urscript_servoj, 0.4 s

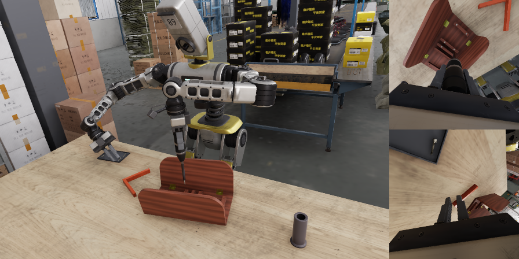R joints 38 68 -54 89 -65 69 -43, 407 -292 829, -1 66 -75, -73 51 46, 13. L joints 97 38 -85 103 -83 97 16, 432 138 1012, 1 -1 -100, -76 -65 0, 38. Torso joints 396. Base. Camera 1087 664 1462, -74 -52 -43, -53 84 -10
servoj([0.6617, 1.1913, -0.9370, 1.5583, -1.1322, 1.2093, -0.7475]) # right
rq_move(224) # right
servoj([1.6942, 0.6665, -1.4914, 1.7978, -1.4444, 1.6925, 0.2783]) # left
rq_move(168) # left
set_torso([0.396])
set_base([0.000, 0.000, 0.0000])

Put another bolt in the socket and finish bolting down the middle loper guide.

servoj([0.6660, 1.3867, -1.0080, 1.7006, -1.4103, 1.1838, -0.3001]) # right
servoj([1.6518, 0.7681, -1.5101, 1.8730, -1.4835, 1.6562, 0.3422]) # left
rq_move(255) # left
set_base([0.000, 0.000, 0.0002])
